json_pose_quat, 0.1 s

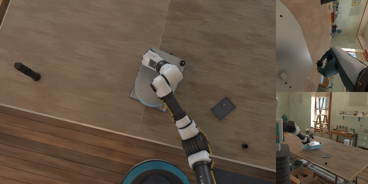R 633 -569 155, 34 -59 -73, 86 51 0, 10, tips 14 30 124, 16 66 125, 6 45 63, -10 43 56, -22 41 51. Base. Camera 410 -231 1259, 13 -14 -98, -73 -69 0
{"arm": {"position": [0.633, -0.569, 0.155], "rotation": [0.319, 0.462, 0.807, -0.184], "gripper": 0.010, "thumb": [0.014, 0.030, 0.124], "index": [0.016, 0.066, 0.125], "middle": [0.006, 0.045, 0.063], "ring": [-0.010, 0.043, 0.056], "little": [-0.022, 0.041, 0.051]}, "base": [0.000, 0.000, 0.000]}

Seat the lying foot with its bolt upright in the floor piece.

{"arm": {"position": [0.633, -0.568, 0.156], "gripper": 0.000, "thumb": [0.017, 0.046, 0.119], "index": [0.018, 0.050, 0.120], "middle": [0.006, 0.045, 0.064], "ring": [-0.011, 0.043, 0.057]}, "base": [0.007, -0.010, 0.000]}
